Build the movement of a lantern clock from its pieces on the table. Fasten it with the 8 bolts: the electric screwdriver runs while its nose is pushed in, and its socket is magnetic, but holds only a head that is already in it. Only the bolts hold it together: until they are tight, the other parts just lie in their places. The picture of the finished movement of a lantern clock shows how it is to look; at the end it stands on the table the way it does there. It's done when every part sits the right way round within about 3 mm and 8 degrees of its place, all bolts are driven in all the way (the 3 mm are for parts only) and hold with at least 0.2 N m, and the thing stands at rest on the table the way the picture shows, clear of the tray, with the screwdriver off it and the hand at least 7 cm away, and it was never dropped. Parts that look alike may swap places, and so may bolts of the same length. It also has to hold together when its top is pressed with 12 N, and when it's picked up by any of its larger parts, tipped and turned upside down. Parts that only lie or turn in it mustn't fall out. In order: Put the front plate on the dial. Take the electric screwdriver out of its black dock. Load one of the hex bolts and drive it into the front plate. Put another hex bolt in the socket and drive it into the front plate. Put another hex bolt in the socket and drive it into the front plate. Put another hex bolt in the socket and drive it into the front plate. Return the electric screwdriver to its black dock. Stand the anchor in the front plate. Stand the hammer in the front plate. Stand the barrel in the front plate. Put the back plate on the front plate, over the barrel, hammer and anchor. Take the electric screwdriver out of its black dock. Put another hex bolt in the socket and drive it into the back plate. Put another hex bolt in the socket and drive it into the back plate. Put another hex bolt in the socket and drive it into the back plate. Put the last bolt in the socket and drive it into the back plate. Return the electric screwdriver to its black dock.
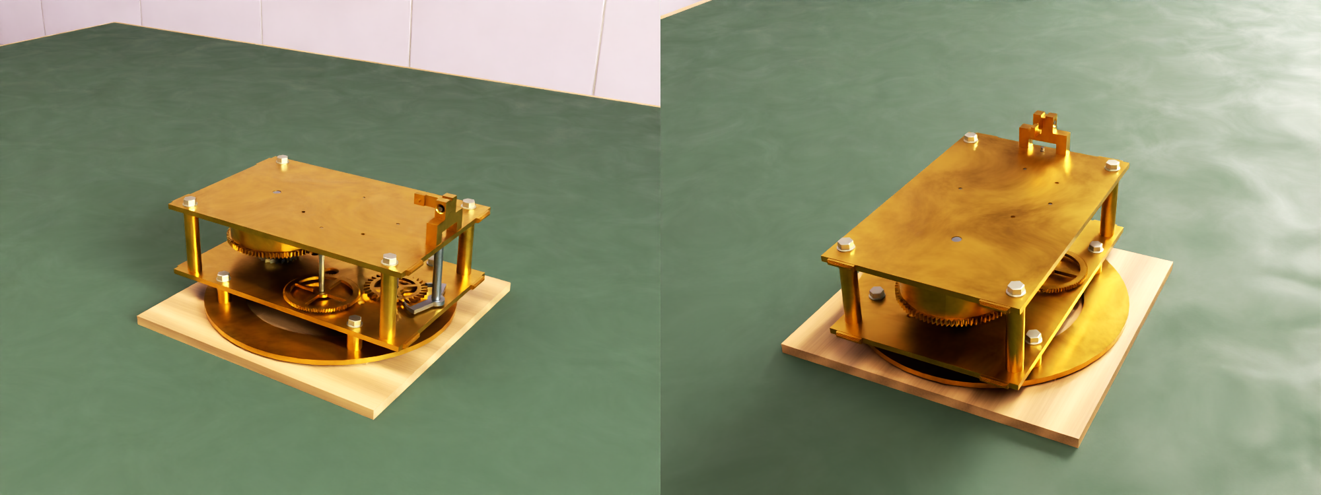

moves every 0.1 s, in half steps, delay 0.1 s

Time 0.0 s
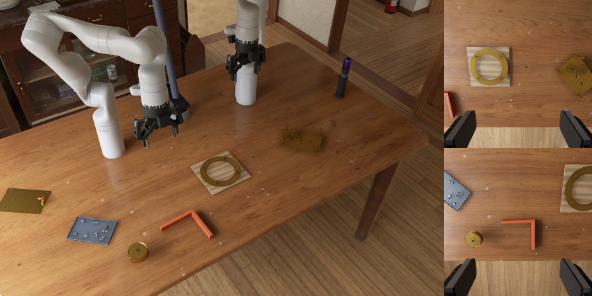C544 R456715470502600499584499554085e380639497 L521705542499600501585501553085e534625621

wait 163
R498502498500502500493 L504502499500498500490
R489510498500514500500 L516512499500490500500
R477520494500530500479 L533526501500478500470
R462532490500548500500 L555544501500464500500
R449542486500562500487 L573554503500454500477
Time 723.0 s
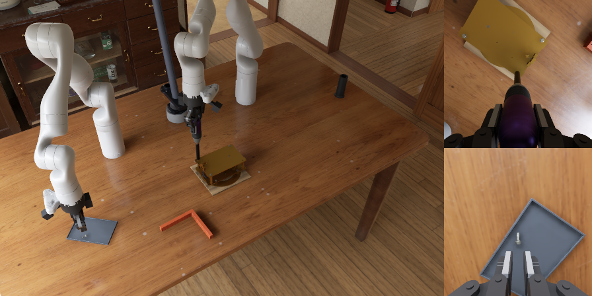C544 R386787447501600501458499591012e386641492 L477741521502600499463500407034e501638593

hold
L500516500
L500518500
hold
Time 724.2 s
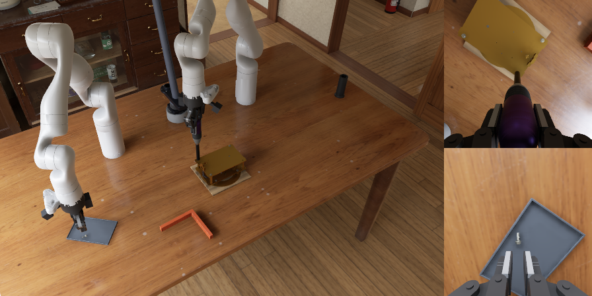C544 R386787447501600501458499591012e386641492 L477742521502600499463499407034e501638593

L500518500
hold
L500520500
hold
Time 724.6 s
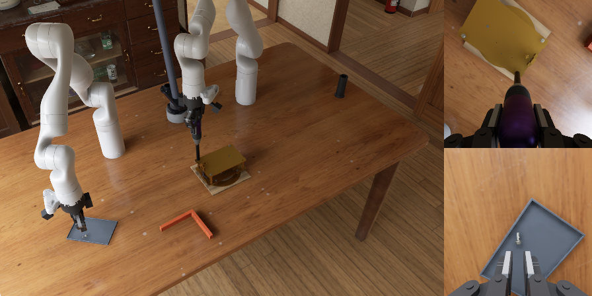C544 R386787447501600501458499591012e386641492 L477742521502600499464500407034e501638592

hold
hold
hold
hold
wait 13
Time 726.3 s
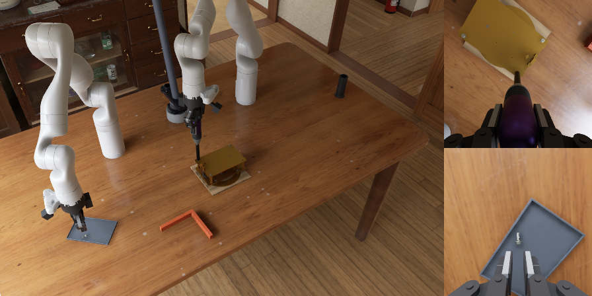C544 R386787447501600501458499591012e386641492 L477742521501600499463500407034e501638592

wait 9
R500502500
R500512500
R500524500
R498538502
R498542500
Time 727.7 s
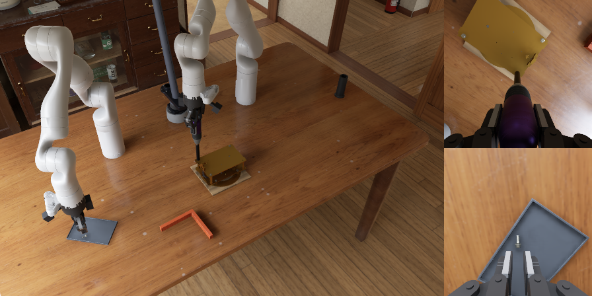C544 R386792447501600501458499591012e386643489 L477742521501600499463500407034e501638592

R500536502
R500522498
R500512500
R500508500
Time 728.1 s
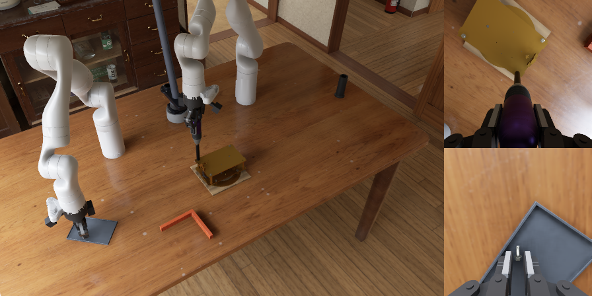C544 R386797447501600501458499591012e386646485 L477742521501600499463500407034e501638592

hold
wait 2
R500502498500498500496
hold
R500502502
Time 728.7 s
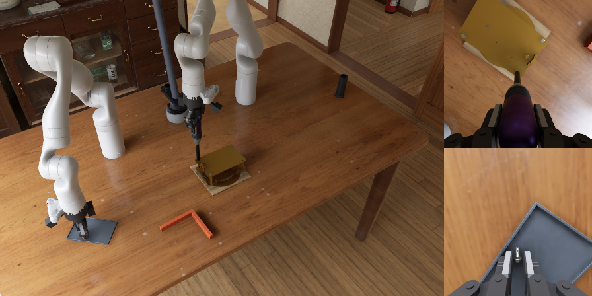C544 R386797446501600501458500591008e386647485 L477742521501600499463500407034e501638592

R500502502500502500497
hold
hold
hold
